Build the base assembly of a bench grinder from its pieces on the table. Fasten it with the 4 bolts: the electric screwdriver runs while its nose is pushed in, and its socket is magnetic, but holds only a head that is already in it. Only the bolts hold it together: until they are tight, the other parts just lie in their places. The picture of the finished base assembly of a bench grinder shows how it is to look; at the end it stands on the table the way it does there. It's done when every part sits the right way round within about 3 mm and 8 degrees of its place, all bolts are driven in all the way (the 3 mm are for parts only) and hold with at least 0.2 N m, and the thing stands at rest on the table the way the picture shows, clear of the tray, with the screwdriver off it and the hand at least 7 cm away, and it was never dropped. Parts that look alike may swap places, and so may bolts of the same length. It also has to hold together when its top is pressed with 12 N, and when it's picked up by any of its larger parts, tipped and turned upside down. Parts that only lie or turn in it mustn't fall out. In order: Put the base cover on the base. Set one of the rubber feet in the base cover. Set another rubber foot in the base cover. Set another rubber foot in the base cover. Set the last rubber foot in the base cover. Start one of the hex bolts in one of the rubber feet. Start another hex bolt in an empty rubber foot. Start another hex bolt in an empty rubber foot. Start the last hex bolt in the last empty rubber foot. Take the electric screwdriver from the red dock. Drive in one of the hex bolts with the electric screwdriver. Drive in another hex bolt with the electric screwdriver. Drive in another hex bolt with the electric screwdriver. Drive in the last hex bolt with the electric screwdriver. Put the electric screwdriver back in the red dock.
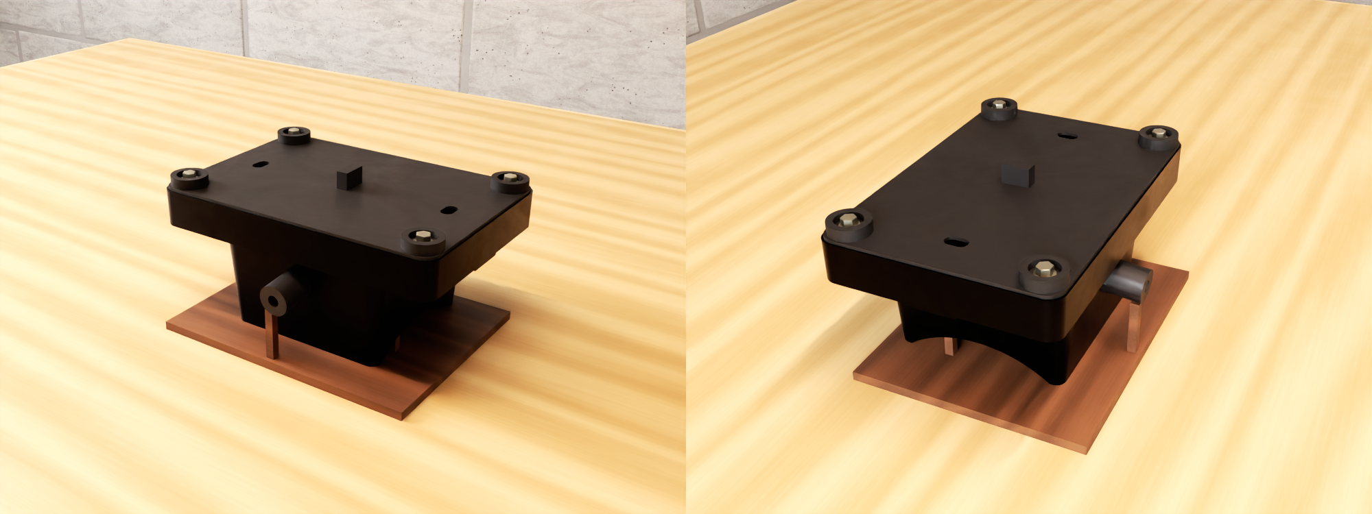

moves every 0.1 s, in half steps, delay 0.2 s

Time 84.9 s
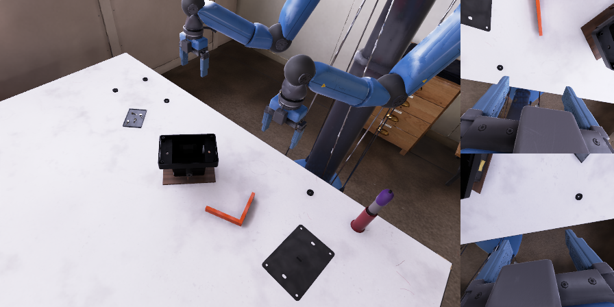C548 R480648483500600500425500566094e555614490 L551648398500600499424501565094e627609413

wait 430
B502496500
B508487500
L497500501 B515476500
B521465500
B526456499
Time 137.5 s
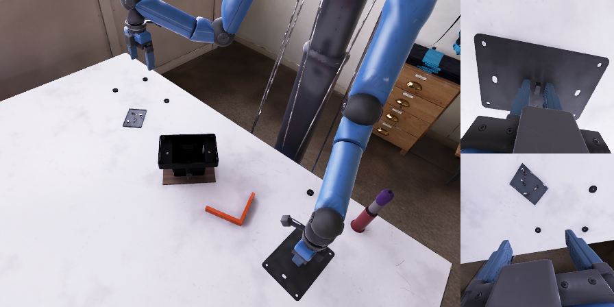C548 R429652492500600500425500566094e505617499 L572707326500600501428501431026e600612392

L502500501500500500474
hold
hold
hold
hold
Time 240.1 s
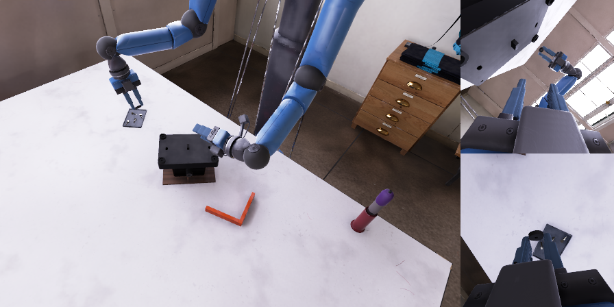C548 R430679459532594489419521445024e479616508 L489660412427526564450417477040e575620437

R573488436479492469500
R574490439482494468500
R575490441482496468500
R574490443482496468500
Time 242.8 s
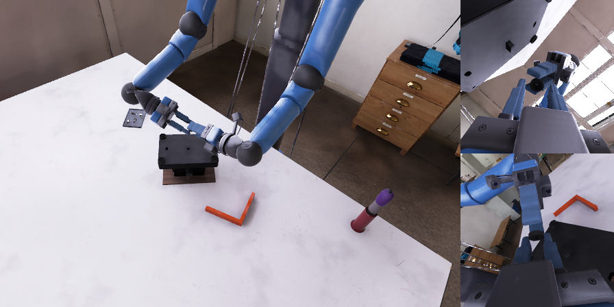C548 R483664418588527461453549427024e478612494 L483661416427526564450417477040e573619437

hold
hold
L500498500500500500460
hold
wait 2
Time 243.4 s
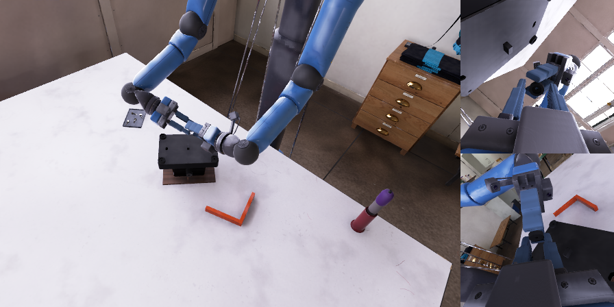C548 R483664418588527461453549427024e478612494 L482661417427526564450416477040e573619437

hold
hold
L500500500
hold
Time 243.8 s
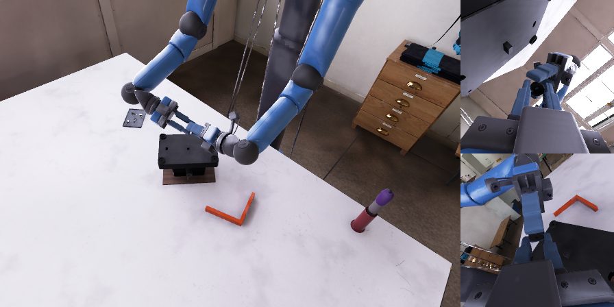C548 R483664418588527461453549427024e478612494 L482662417427526564450417477024e573619437

hold
hold
R502498501
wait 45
R500500500500500500516
hold
hold
hold
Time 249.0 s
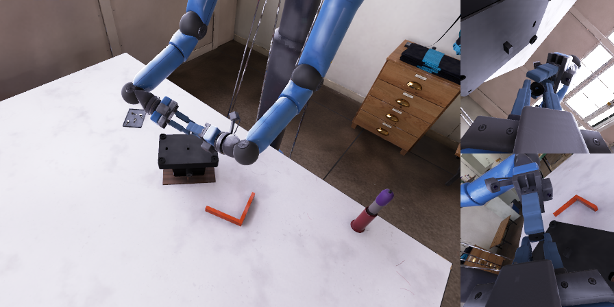C548 R483664418588527461452549427024e478612494 L482662417428526564450416477024e573619437

hold
hold
hold
R491496505 L509498495
R480492511 L516496489
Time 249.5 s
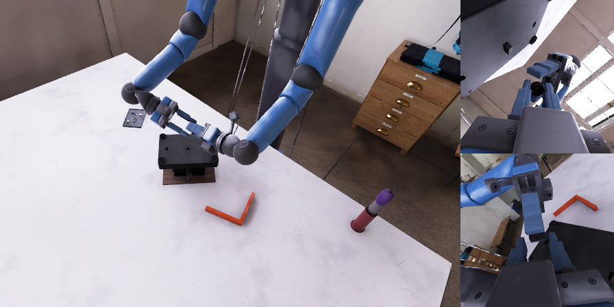C548 R483664418588527461452549427040e478612494 L482662417427526564450416477024e573619437

R461496520502500505500 L522502501488510497500
R440502530508502512470 L523512521474524495500
R433514536516506523500 L520522539464534493500
R436530539523510532500 L516528553458538490500
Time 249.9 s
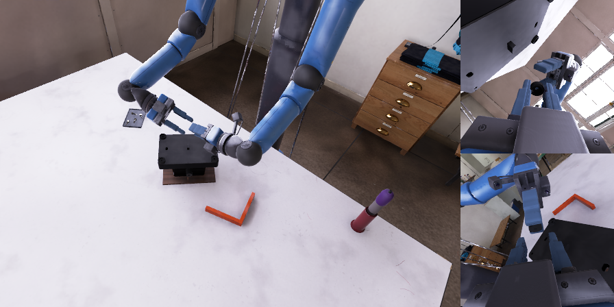C548 R476664421587530461451548427040e476611496 L486662417431532566448416486024e574620438

R437536542526514534500 L517530554454542490500
R435534541526518536500 L523530547451544491500
R435532541527520536500 L525528537449546492500
R435530541527524532500 L524526529447548491500
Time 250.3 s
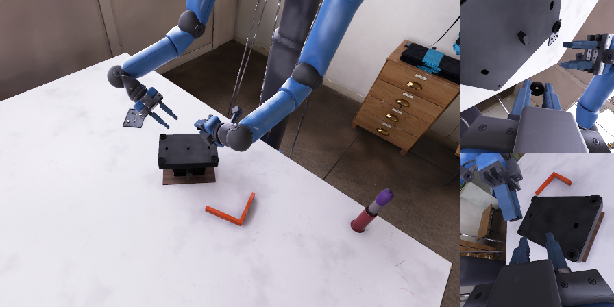C548 R462670430574555461434547441017e478615502 L490668427455558568444422529024e574620442

R433532542525526531500 L524520520445548491500
R431536546525528531500 L524516511444548493500
R430538548524528529500 L522506501442550492500
R431540550523528528500 L520496494441548491500
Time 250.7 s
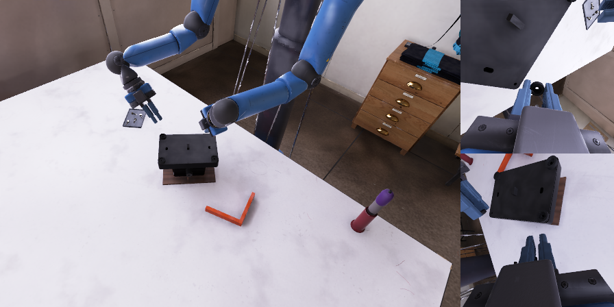C548 R447677439550579463415537464010e482617508 L495674433481585549460448575024e574621447

R431538550523530528500 L516490489446542493500
R432538553521530527500 L512486488452536494500
R435536556521528527500 L508492488467526496500
R440534556521526527500 L504504491481514498500
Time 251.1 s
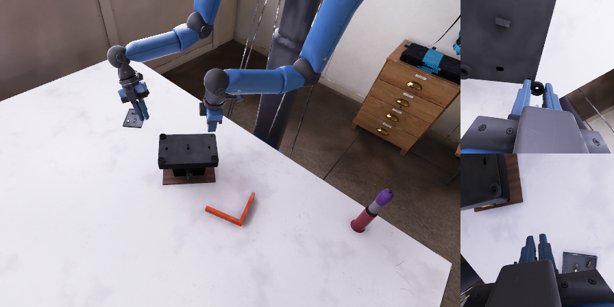C548 R432686451525592470403523490010e484618511 L499673431498599513489487599024e576621451

R448540553517522525500 L502508496492506499500
R458548545513518519500
R474544528508512512500 L500500500
R489532510
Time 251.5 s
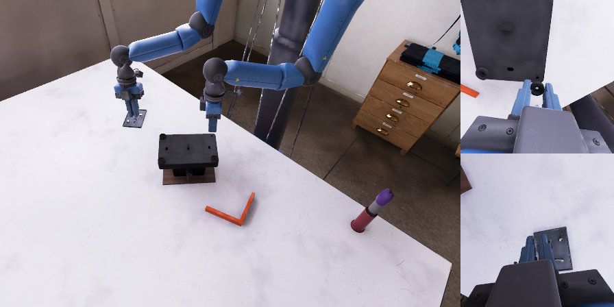C548 R420693461504598479400506508010e485619513 L500673430500600499499501600024e576621451

R499518502
hold
hold
hold
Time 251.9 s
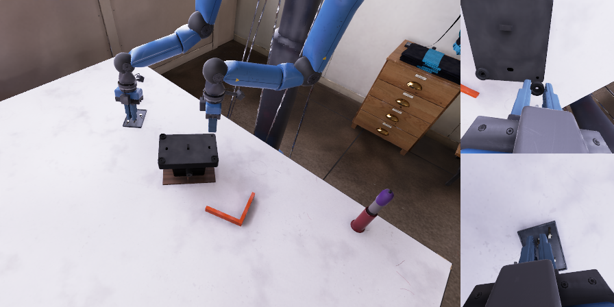C548 R416700465498598483401500513010e484619513 L500673430500600500499500600024e576621451

hold
hold
hold
hold
hold
hold
R500500500
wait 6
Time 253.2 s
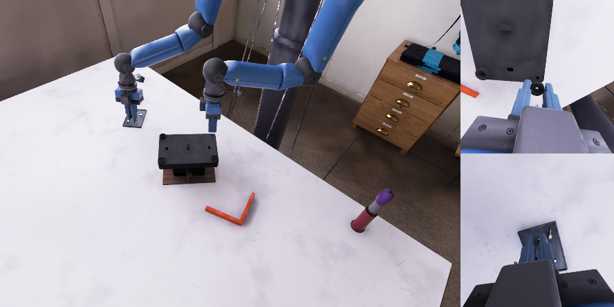C548 R417700465498598483401500513010e484619513 L500673430500600500499500600024e576621451

hold
L500500500
L500512500
L502524501
L502532501
L500536500
L498530499
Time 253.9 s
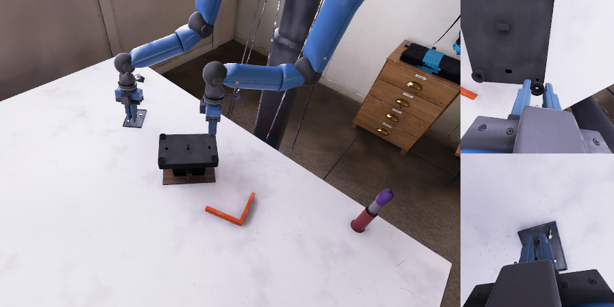C548 R417700465498598483401500513010e484619513 L500678430501600500499500600024e577621451

L499520497
L501510498
hold
hold
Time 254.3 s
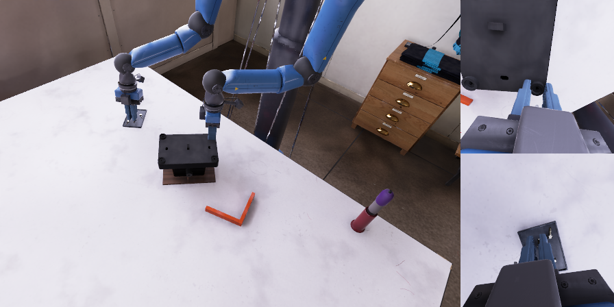C548 R417700465498598483401500513010e484618513 L500683430500600500499500600024e577621451

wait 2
L501500503
L500500504
L500500504
hold
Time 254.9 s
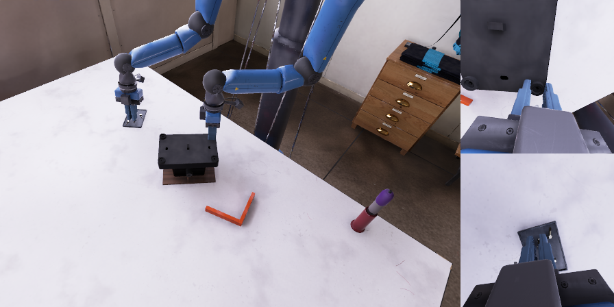C548 R417700465498598483401500513010e484619513 L500683430500600499499501600024e577621451

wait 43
L499500502500500500515
R500506500500502500500 L499500502500500500511
R500514500500506500500 L500500500
R500518500
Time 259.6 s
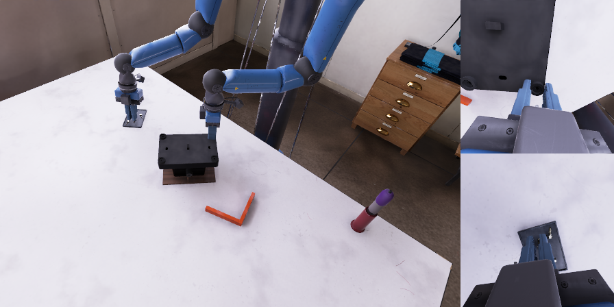C548 R417700465498598483401500513010e484619513 L500683430500600500499500600024e577622452

R497520501502504501500
R497520501
R500514500
R500506500
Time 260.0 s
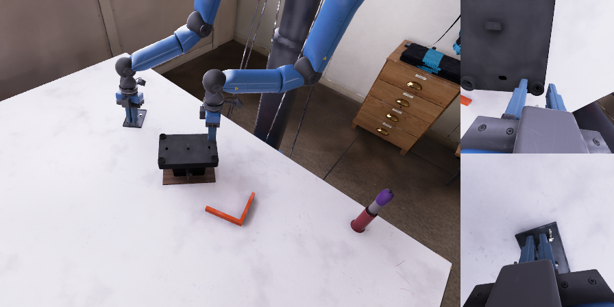C548 R416705465497599484401500517010e482618512 L500683430500600500499500600035e577622452

R500502500
hold
R500500500500500500490
hold
L500500500
hold
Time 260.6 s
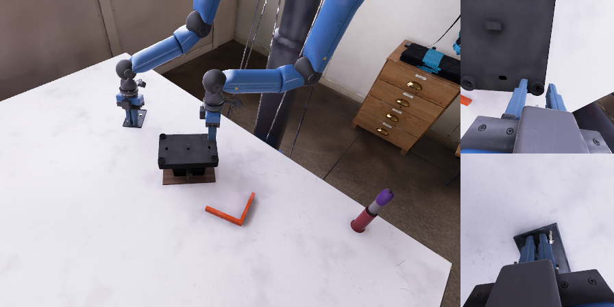C548 R416706465497599483401500517010e482618511 L500683430500600500499500600035e577621452

hold
hold
hold
hold
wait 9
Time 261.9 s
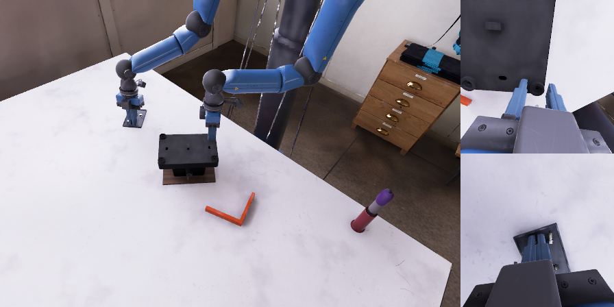C548 R416706465497599483401500517004e482618511 L500683430500600500499500600035e577621452

R502496501 L500496500
R502484501 L502488501
R504470500499500497500 L499478506499502502500
R512448492497506492500 L492468523498506504500
R528434486497512488500 L486470542500512504483
R547432477497518477500 L480492563501518507500
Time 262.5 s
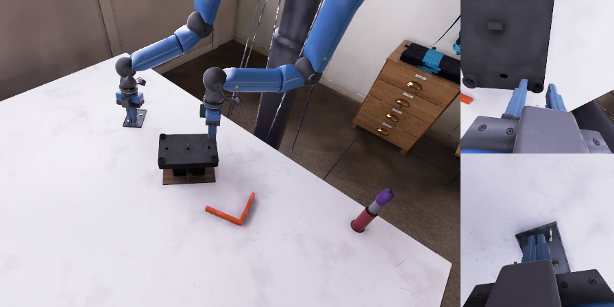C548 R417701465499599483402502518004e484619513 L500679431499600499500501600035e577622452

R562436473497524468500 L479514576502522510500
R571442473498526464500 L481528571502520510500
R577452475502528461500 L487534553501514507500
R583470476507532455500 L492530527501508503500
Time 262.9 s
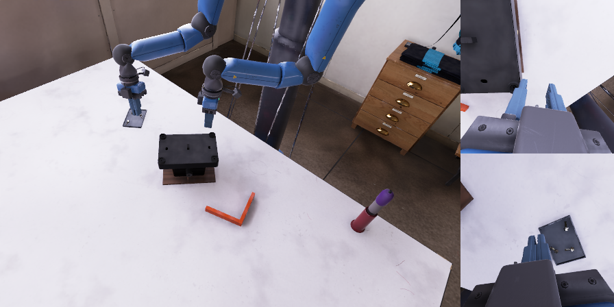C548 R428687460513597480407519533004e488620514 L495679446493600500514501599032e578622454

R589490477512534453500 L497522507
R589510477517536453500 L497512501
R587522478521536453500 L500504500
R586528479524538452500
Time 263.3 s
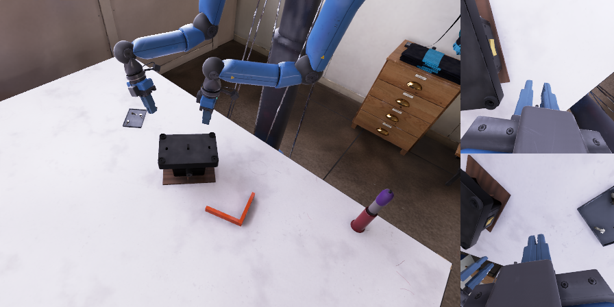C548 R444681456535591480425540552004e488620513 L494685451492600501519501598018e578622454

R586530484528540451500
R585532487534540454500
R584530489538538455500
R586528495543538453500
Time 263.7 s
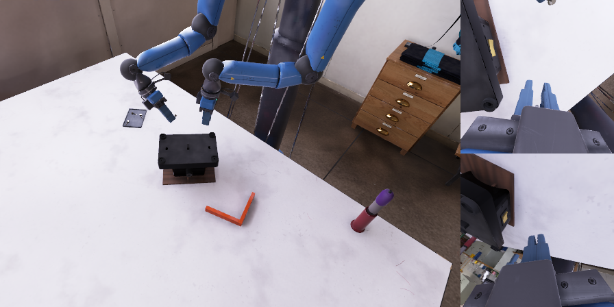C548 R465688451563575482466548581004e487618509 L494685451492600501519501598018e578622454

R583524500546538455500
R575516503544534461500
R564510504540528465500
R546506505529518474500
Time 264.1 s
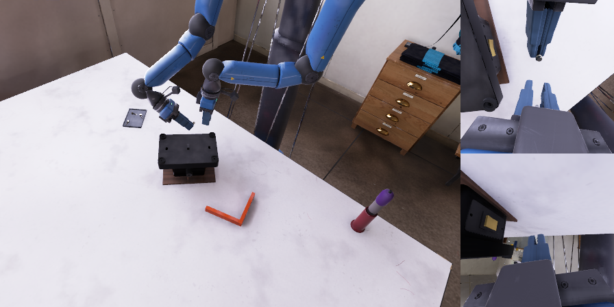C548 R483694450581556484504522597004e485617505 L494685451492600501519501598018e578622454

R529502504520512485500
R512500503510506493500
hold
hold
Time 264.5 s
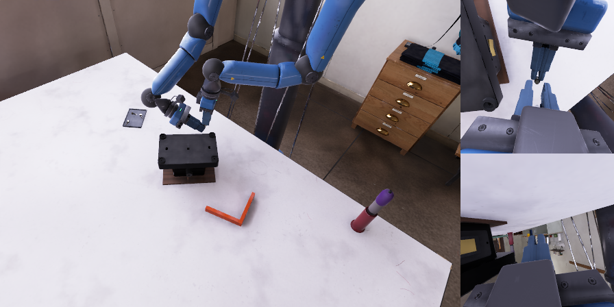C548 R492695451587546483519500598004e485617504 L494685451492600501519501598018e578622454

R500500500
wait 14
L500502500
L502508501
L502512501
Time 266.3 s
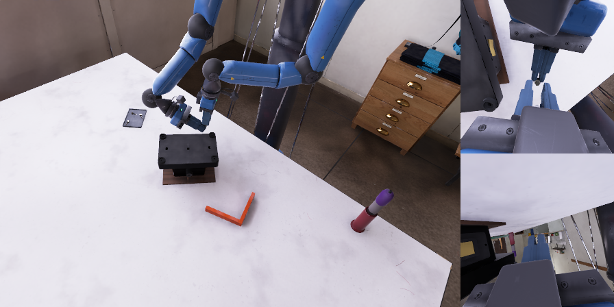C548 R492695451588545483519500598004e484617504 L494685451492600501519501598018e578622454

L500516500
L497514501
L499512502
L500508500
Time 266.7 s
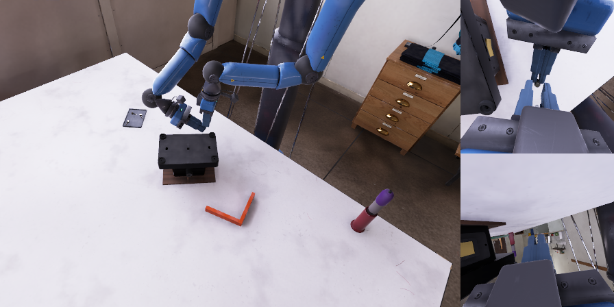C548 R492695451588545483519500598004e484617504 L494688451492600501519501598018e578622454

hold
hold
hold
hold
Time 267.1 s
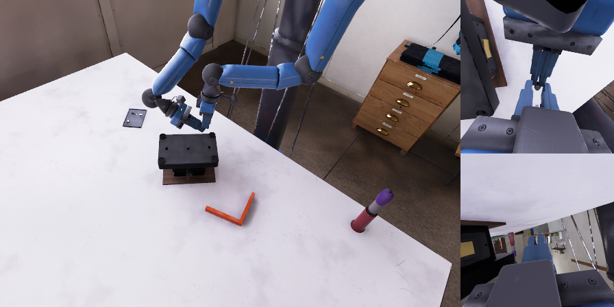C548 R492695451588545483519500598004e484617504 L494690451492600501519501598018e578622454

L500500500500500500482
hold
hold
hold
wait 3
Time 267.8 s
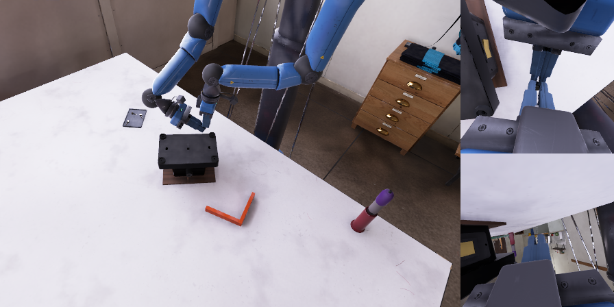C548 R492695451588545483519500598004e484617504 L494690451492600501519500598007e578622454

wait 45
R500500500500500500514
R500500500500500500511
hold
hold
hold
hold
R497498501 L502496501
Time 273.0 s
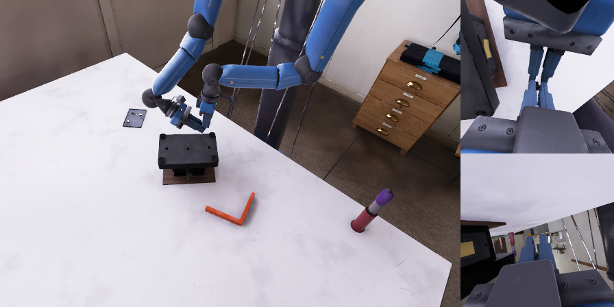C548 R492695451588545483519500598017e484617504 L494690451492600501519501598008e578622454

R486492502 L502486501
R470488504494496504500 L500472496500498500500
R446486509477486512500 L497452481500492500500
R431488513459476519495 L497438463501486498500
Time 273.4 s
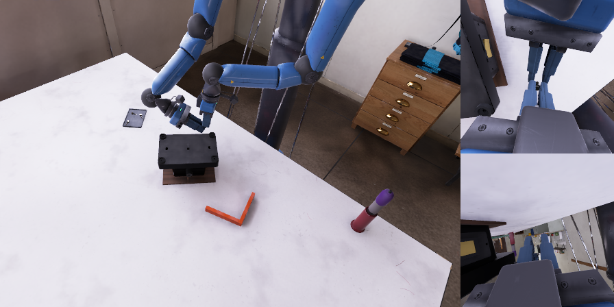C548 R490694451587545483519501598015e483617504 L494687451492600501519501598008e578622454

R431498513442464527500 L496432446500478496500
R435506513432454533500 L495438432500472496500
R437508513429450536505 L498452420500468496500
R439508514431446537515 L504468412500464496500
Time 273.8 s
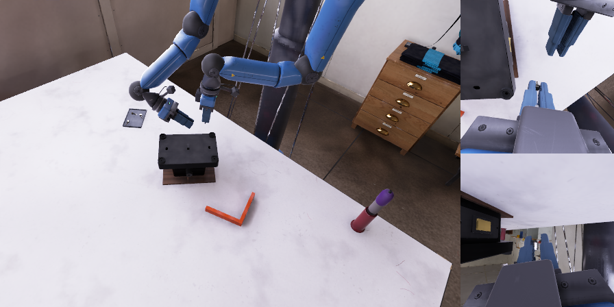C548 R476693454583554484494537593015e478615504 L493674442493600500505500600008e575621452

R440506517435444537500 L509484407500460496500
R437504518438440536492 L516498406500460496500
R436504522441438535500 L521508404500460496500
R433502523443436534500 L524512408500462496500
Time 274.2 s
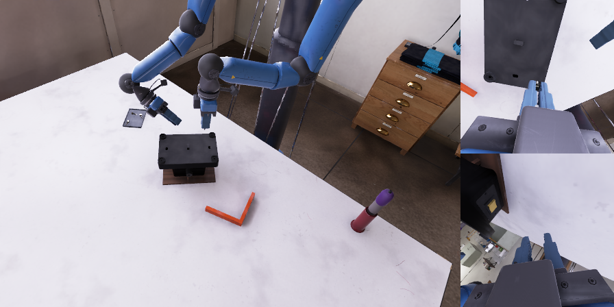C548 R464694457574565484454567558025e477615505 L494668425496600500481499598008e572621449

R434502525446432533500 L525512419500466496500
R436500526450430533500 L522514437500472496500
R438500527453428532500 L512518464499482497500
R437500529456426531500 L504518486
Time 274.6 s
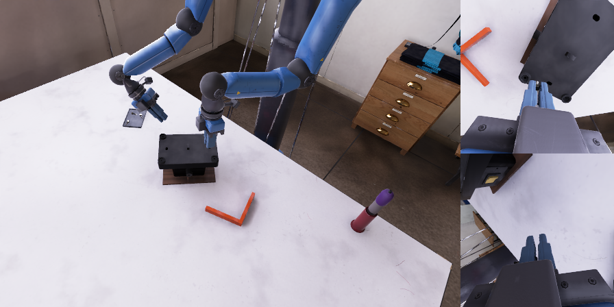C548 R447695463562578487421560488009e473614506 L500671403500600500451500587008e568619443

R435496532458424530500 L502510496
R436494535463424529500 L502502501
R437492538465422528500
R436496539471422526500
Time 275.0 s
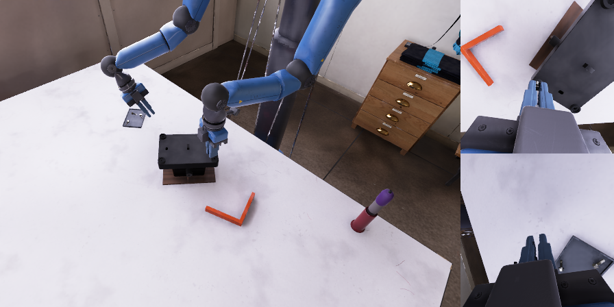C548 R435695469551586490431533436009e470613507 L501674400500600500447501585007e568619442

R441510535477428522500
R455522528484442517500
R475526517491468509500
R490522507
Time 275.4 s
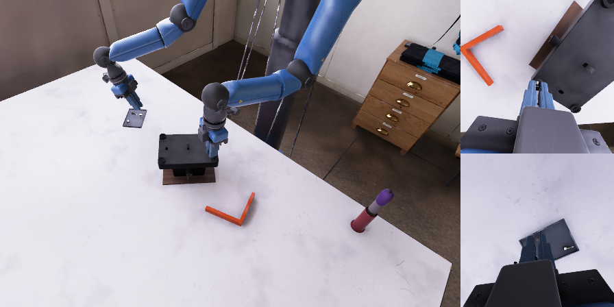C548 R419696478537593496481503402009e466611509 L501674400500600500447501585008e568619442

R499512502499498502500
hold
hold
hold
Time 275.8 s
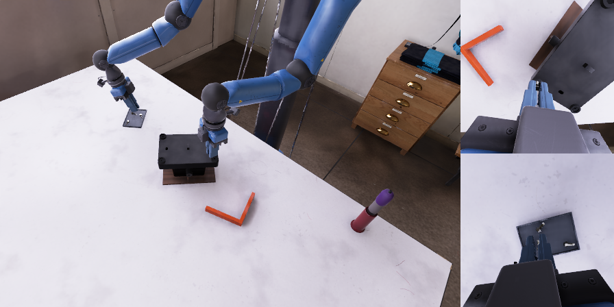C548 R417699479534594496490500401009e464610508 L501674400500600500447501585008e568619442

hold
hold
hold
hold
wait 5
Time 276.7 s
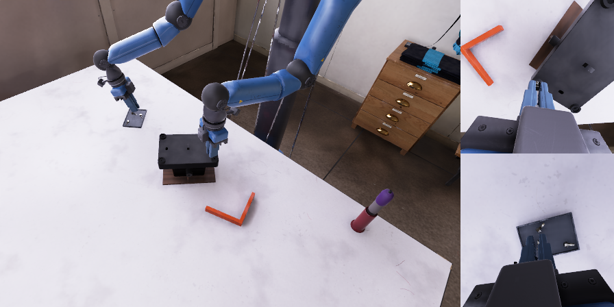C548 R417699479534594496490500401009e464610508 L501674400500600500447501585008e568619442

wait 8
L502500501
L505502504
L508506506
L512510508
L511512509
L507514508
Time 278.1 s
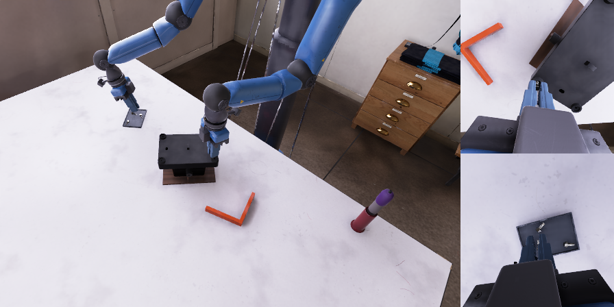C548 R417699479534594496490500401009e464610508 L502675401500600500447501585008e570620443

L505512504500496500500
L502508501500482500500
L500504500500466500500
L500502500500456500500
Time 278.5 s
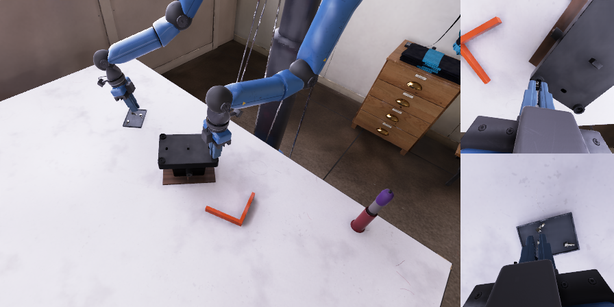C548 R417699479534594496490500401009e464610508 L503678402500600500444501583008e571620444

L499502502500448500500
L499502502500446500500
L499504502500446500500
L499504502500444500500
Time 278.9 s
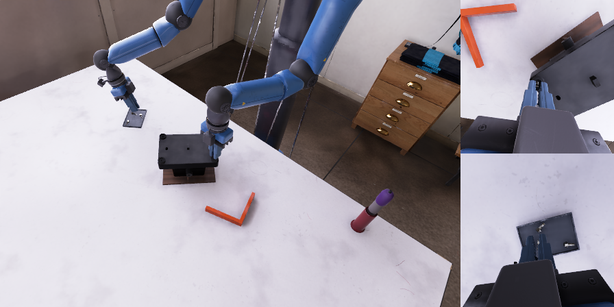C548 R417699479534594496490500401009e464610508 L503678402501600499419501558008e571620444

L499504502500446500500
R500500500 L499504502502450501500
L499504502502456501500
L499504502500474500500
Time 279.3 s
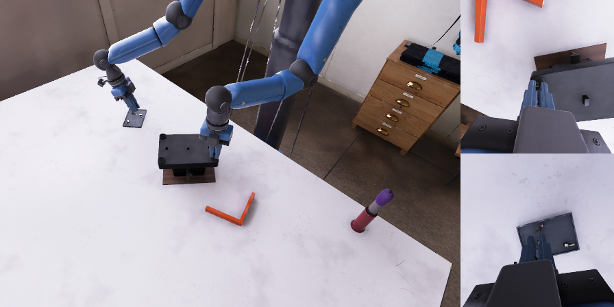C548 R417699479534594496490500401009e464610508 L503678402501600499401501516007e571620444

hold
hold
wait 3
L498500504502500501500
L498496504
